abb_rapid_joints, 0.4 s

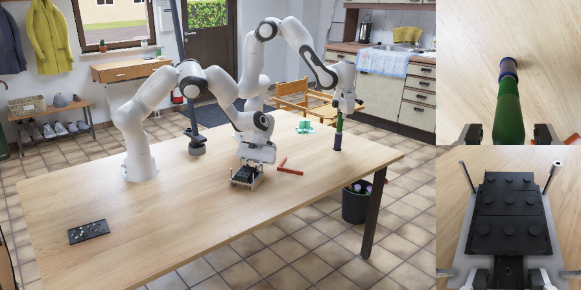R joints 42 47 26 99 -56 87 -23, 403 72 57, 38 -68 -62, -87 -49 1, 37. L joints -18 0 -19 138 0 41 23, 453 648 207, 0 0 -100, 87 -50 0, 49. Camera 1548 -870 845, -76 50 -41, 56 83 -3
T_ROB_R: MoveAbsJ [41.9,47.1,25.9,99.1,-56.3,87.1,-22.8], vmax, fine, tool0;
T_ROB_R: g_MoveTo 37.4;
T_ROB_L: MoveAbsJ [-17.6,0.4,-18.6,138.5,0.3,41.3,23.4], vmax, fine, tool0;
T_ROB_L: g_MoveTo 49.0;

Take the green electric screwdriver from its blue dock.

T_ROB_L: MoveAbsJ [-17.6,2.3,-18.5,139.2,1.3,38.7,22.8], vmax, fine, tool0;
